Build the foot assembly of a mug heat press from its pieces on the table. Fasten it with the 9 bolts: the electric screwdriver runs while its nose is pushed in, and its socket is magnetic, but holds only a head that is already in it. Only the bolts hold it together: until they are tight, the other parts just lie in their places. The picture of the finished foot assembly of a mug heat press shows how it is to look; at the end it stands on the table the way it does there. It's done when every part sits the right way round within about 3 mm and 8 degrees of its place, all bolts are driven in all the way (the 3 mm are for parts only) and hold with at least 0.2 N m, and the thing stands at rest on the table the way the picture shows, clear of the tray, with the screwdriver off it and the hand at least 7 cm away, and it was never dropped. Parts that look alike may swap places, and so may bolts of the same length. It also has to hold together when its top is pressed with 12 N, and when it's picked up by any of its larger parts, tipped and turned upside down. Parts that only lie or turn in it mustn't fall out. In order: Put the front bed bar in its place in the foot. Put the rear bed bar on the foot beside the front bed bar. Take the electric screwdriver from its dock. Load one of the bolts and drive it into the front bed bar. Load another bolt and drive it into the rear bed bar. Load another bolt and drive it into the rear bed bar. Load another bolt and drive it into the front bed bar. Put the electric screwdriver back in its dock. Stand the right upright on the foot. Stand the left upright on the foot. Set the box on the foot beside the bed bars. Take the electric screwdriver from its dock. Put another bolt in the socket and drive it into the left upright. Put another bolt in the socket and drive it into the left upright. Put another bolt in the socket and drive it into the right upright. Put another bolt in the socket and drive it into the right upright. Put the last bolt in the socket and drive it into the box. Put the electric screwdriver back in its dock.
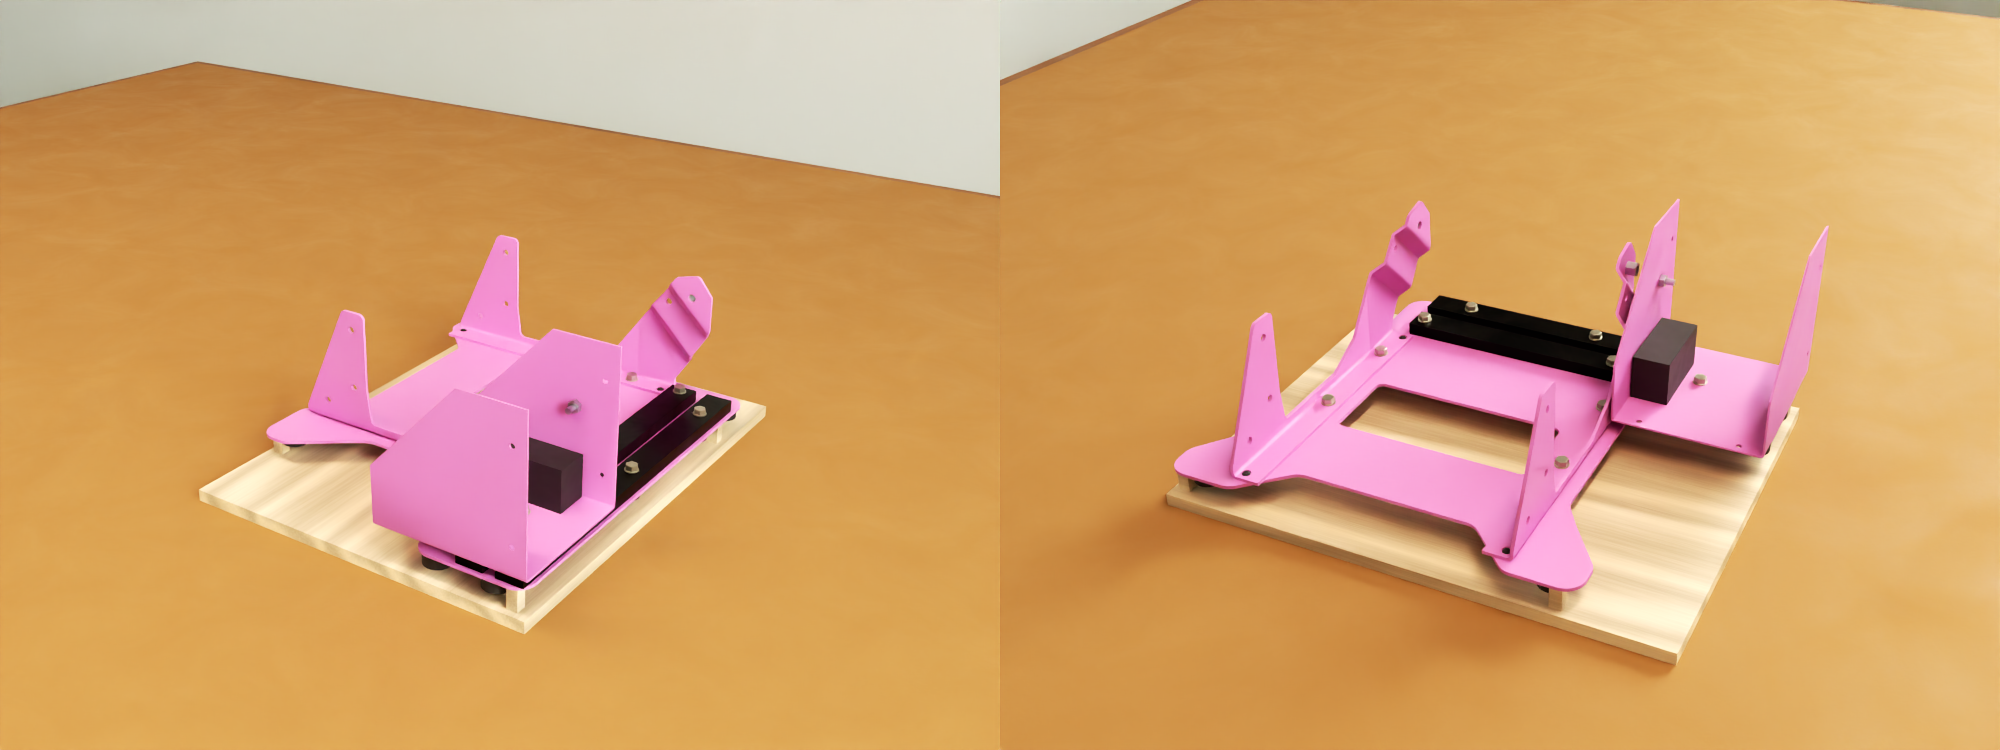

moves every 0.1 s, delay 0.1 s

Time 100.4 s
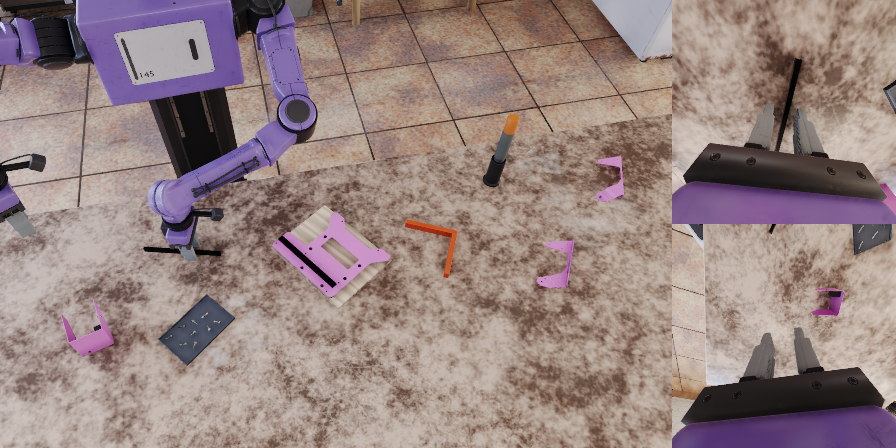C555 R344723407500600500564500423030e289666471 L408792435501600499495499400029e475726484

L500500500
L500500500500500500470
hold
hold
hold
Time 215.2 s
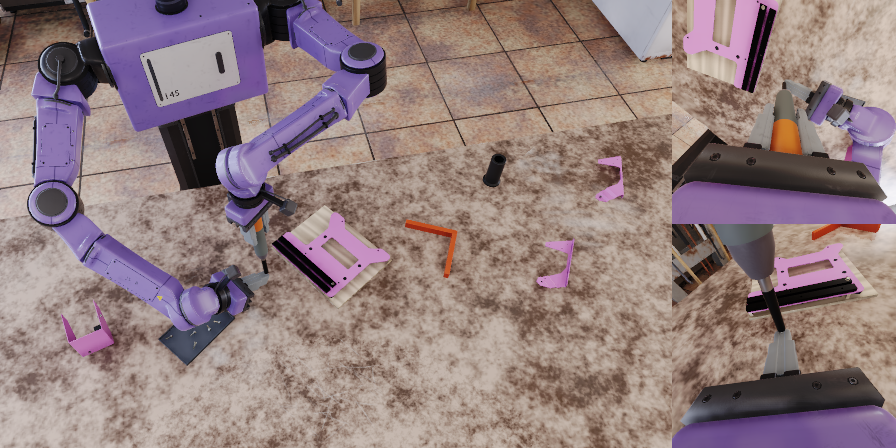C555 R456785413562549561570500429000e357722418 L456743415500600499453500412030e512685477

L499500499500427500500
L500501499500428501500
L500501499500443500500
L500500500500465500500
L500500500500484500500
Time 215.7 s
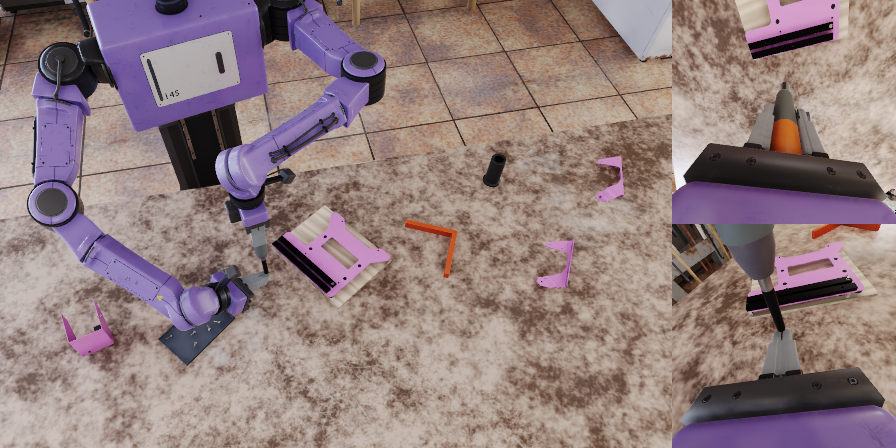C555 R456786413562549561570500429000e357722418 L456743414501600499546499411030e512690477

hold
hold
hold
Le500492501
hold
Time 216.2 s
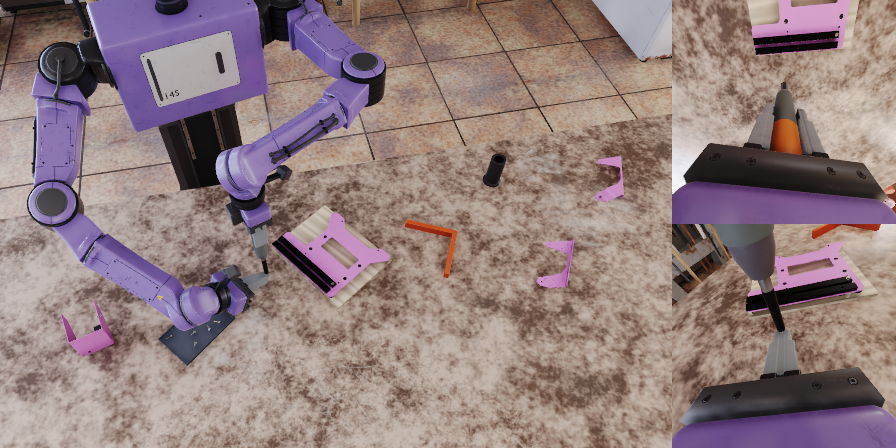C555 R456786413562549561570500429000e357721418 L456743414500600499550499414030e512690477

hold
hold
hold
R500500501500500500516
hold
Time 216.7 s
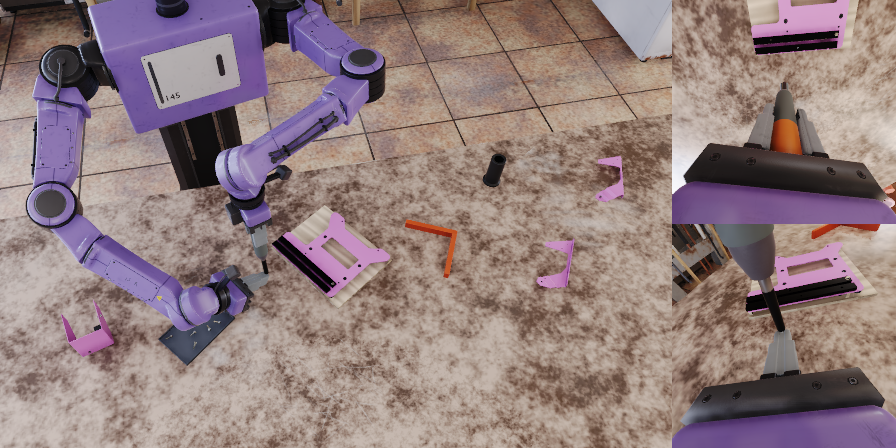C555 R456786413562549561570500429000e356722418 L456743414500600499550499414030e512688477

hold
hold
hold
hold
hold
hold
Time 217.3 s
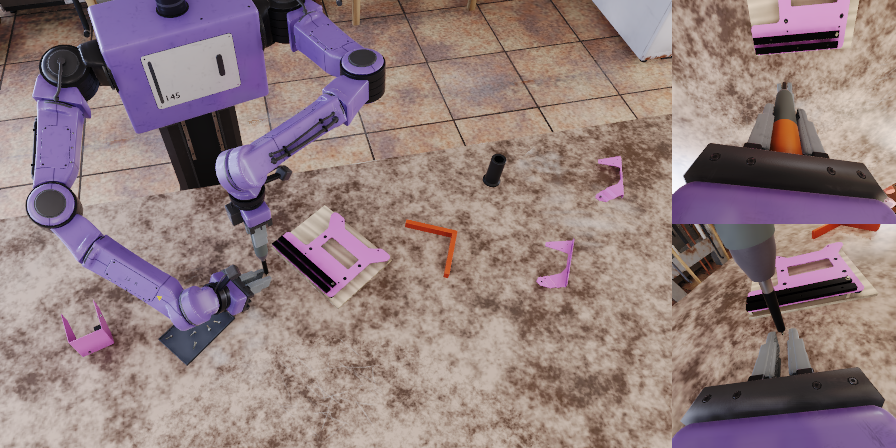C555 R456786413562549561570500429016e356722418 L456744414500600499550499413030e512688477

hold
hold
hold
hold
hold
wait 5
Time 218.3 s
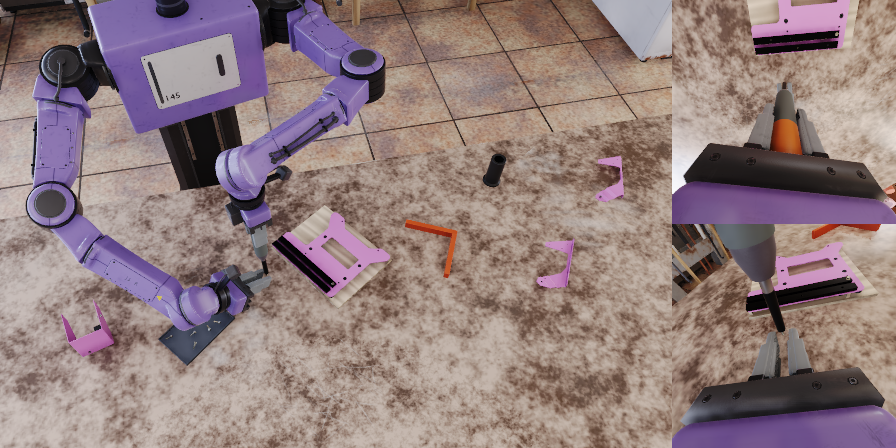C555 R456786413562549561570500429016e356722418 L456744414500600499550499413030e512688477

hold
hold
hold
hold
hold
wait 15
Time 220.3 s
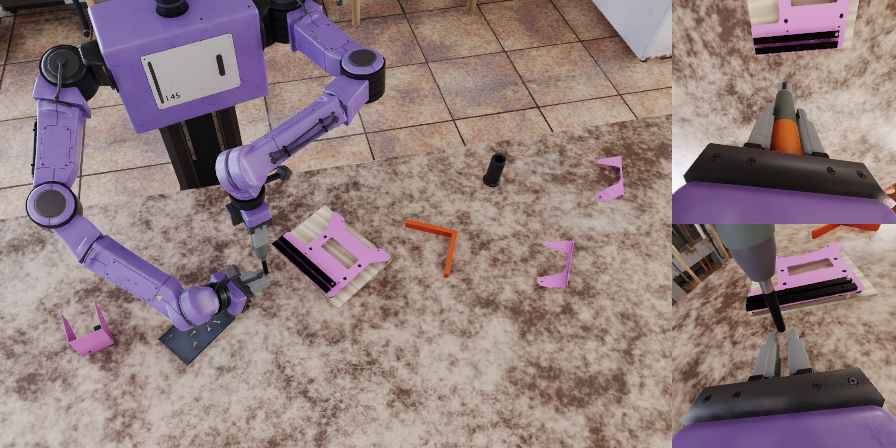C555 R456786413562549561570500429016e356722418 L456744414500600499550499413030e512688477

hold
hold
hold
hold
hold
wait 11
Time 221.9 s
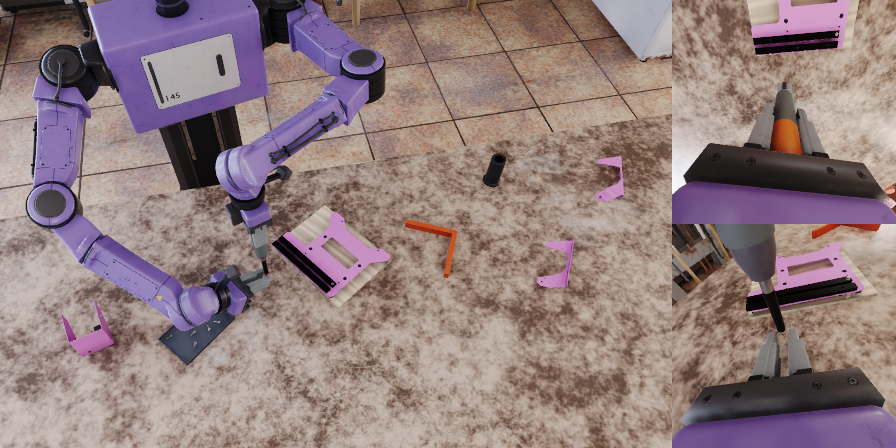C555 R456786413562549561570500429016e356722418 L456744414500600499550499413030e512688477

hold
hold
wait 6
R497497497
R491493492
R481487487496500505495 L501494500
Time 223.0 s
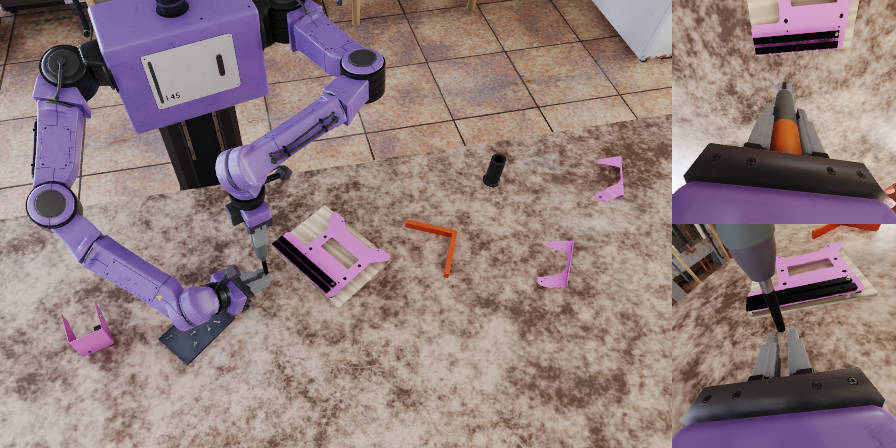C555 R456785413562549561570500429016e356722418 L456744414500600499550499413030e512688477

R469481485489500511500 L504487500
R459477486482501519500 L514482498
R453474490476501525500 L529481497
R451476490472501529500 L544485494
R452480486471500531500 L555489491
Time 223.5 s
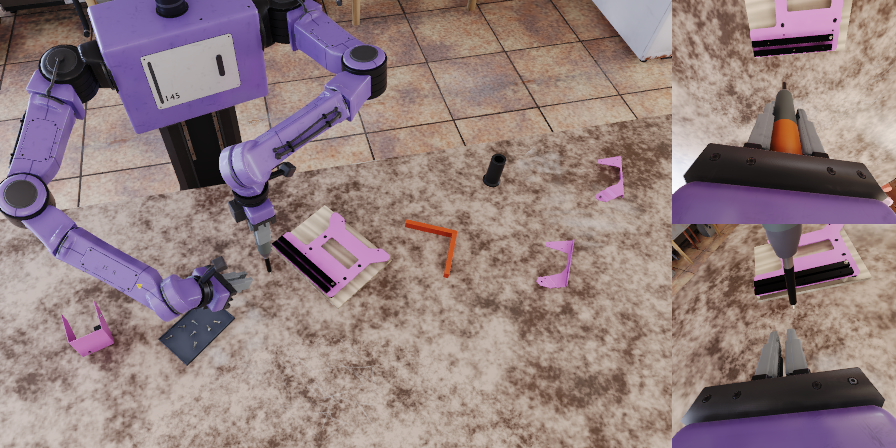C555 R442778408550571549569500428011e343705414 L461739413501600499550499413030e515685479

R454488477470500531500 L558493488
R457496467470500532500 L557496488
R461502458470501532500 L550501490
R465506453470501532500 L541508493
R470509450470501531500 L530514496
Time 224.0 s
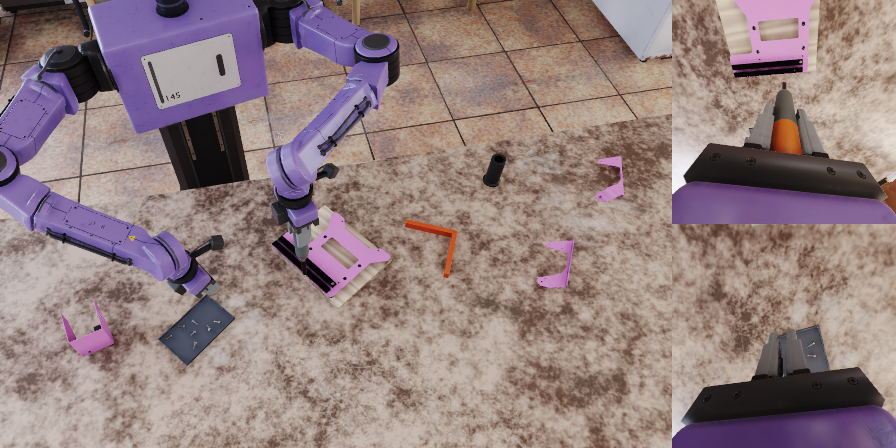C555 R425775397514598514569501427011e345687413 L483737409500600499550499413030e521684485

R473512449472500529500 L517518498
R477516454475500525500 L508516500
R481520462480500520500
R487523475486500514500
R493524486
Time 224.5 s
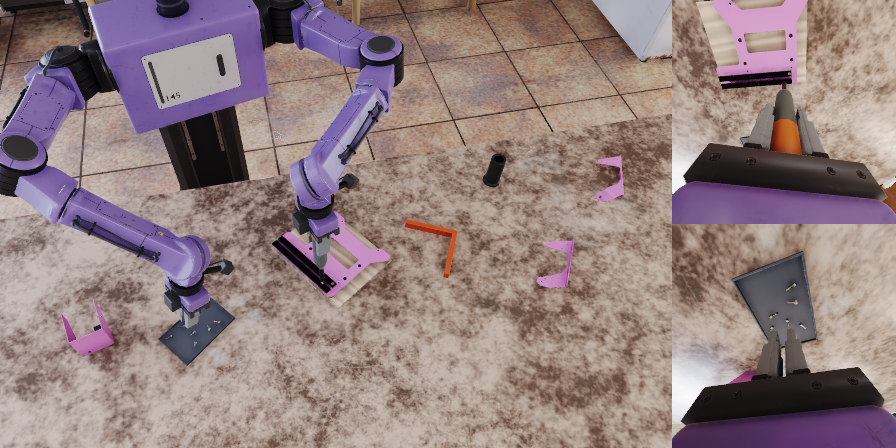C555 R415781380479596481568500427011e360684413 L489743408501600499550499413030e522687486

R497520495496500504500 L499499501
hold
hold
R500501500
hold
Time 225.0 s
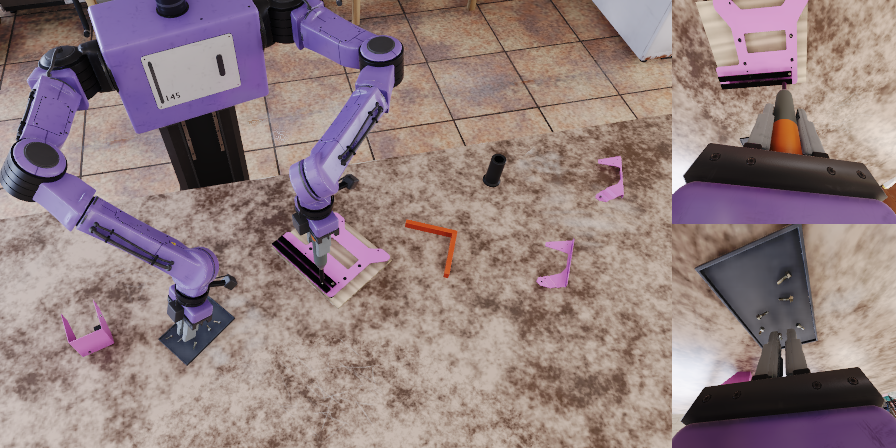C555 R414787377474594477568500426011e363686413 L489743409501600499550499413030e522687486

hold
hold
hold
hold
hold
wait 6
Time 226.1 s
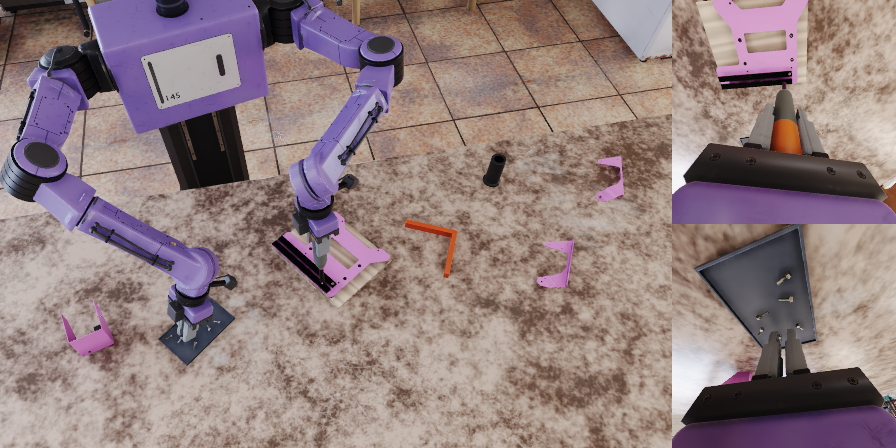C555 R414787377474594476568500427011e363686413 L489743409501600499550499413030e522687486

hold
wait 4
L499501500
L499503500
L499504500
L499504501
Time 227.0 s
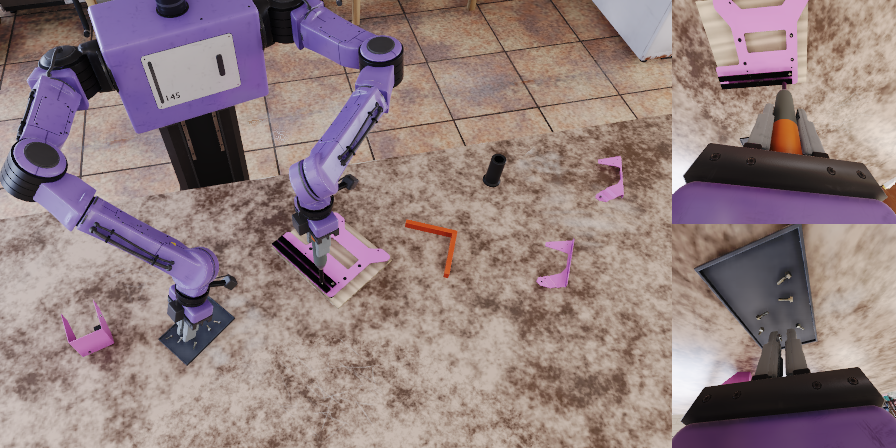C555 R414787377474594476568500427011e363686413 L489744409501600499550499413030e522687486

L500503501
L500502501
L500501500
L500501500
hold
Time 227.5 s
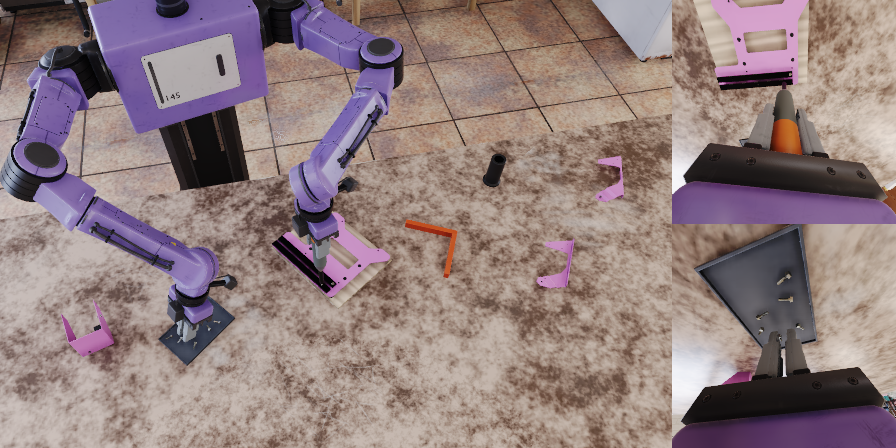C555 R414787377474594476568500427011e363686413 L488746409501600499550499413030e522688486

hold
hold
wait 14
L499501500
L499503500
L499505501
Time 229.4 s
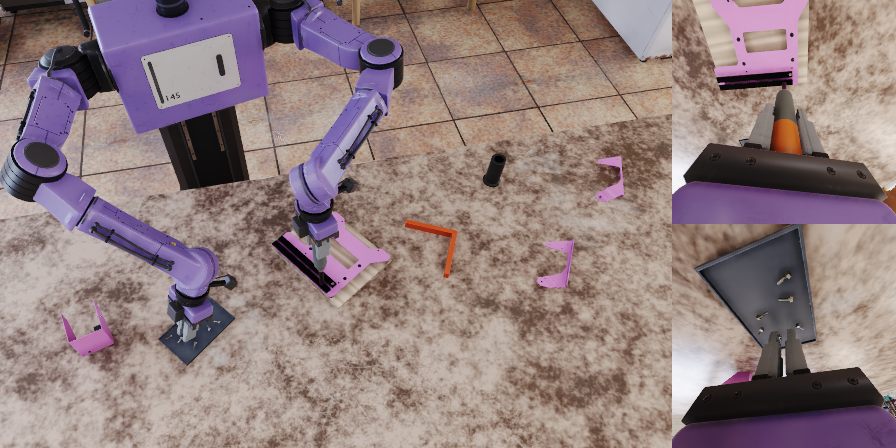C555 R414787377474594476568500427011e363686413 L488746409501600499550499413030e522688486

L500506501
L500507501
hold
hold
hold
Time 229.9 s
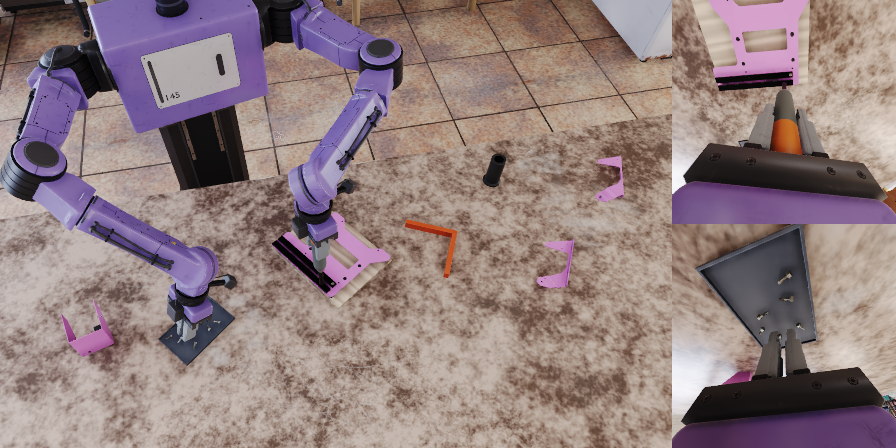C555 R414787377475594476568500427011e363686413 L488747409501600499550498414030e522689486

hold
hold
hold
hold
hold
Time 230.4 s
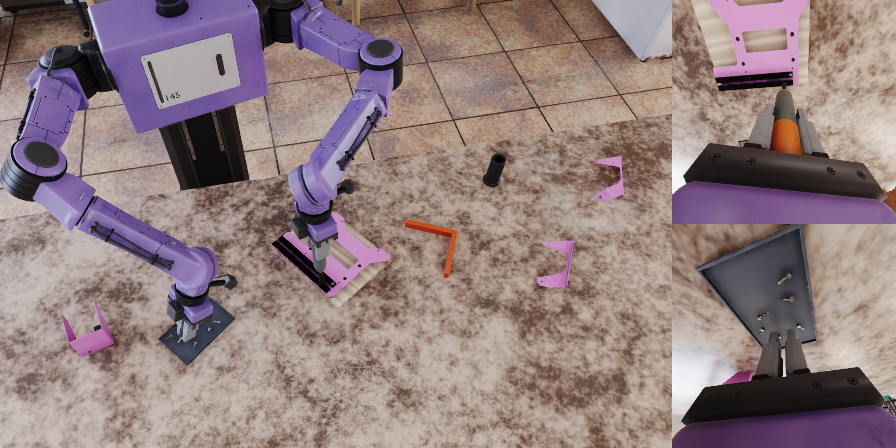C555 R414787377475594476568500427011e363687413 L488748409501600499550499414030e522689486

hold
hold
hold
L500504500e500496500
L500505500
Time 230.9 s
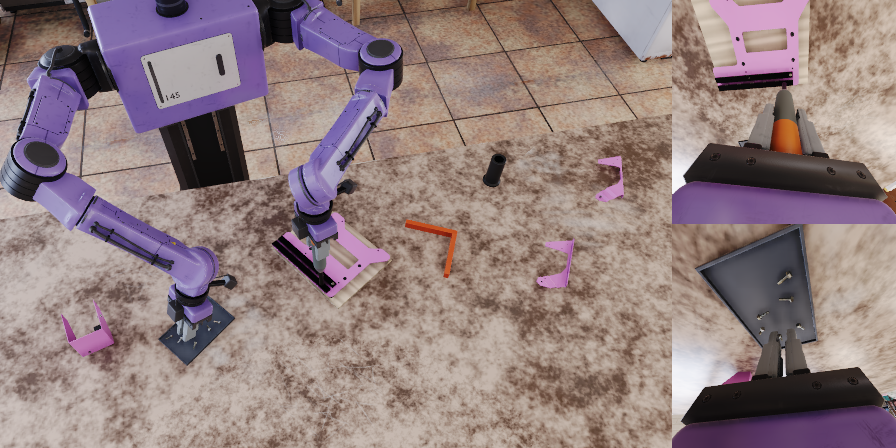C555 R414787377475594476568500427011e363686413 L488748409501600499550499414030e522689486

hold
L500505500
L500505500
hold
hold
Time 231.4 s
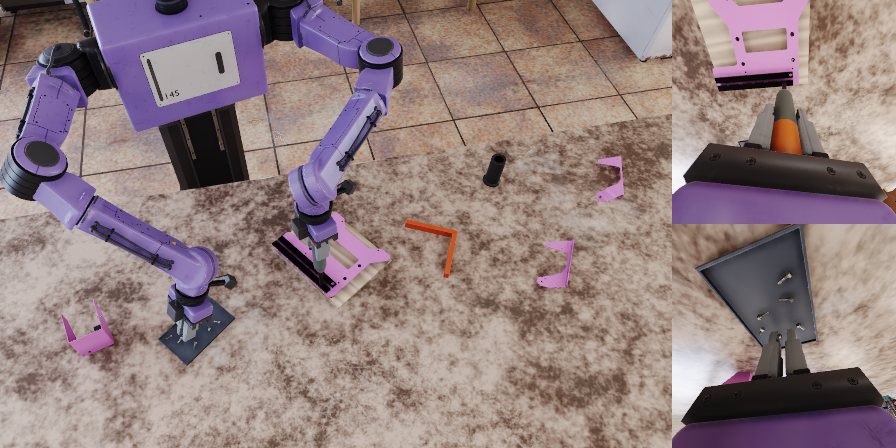C555 R414787377475594476568500427011e364686412 L488748409501600499550499413030e522688485

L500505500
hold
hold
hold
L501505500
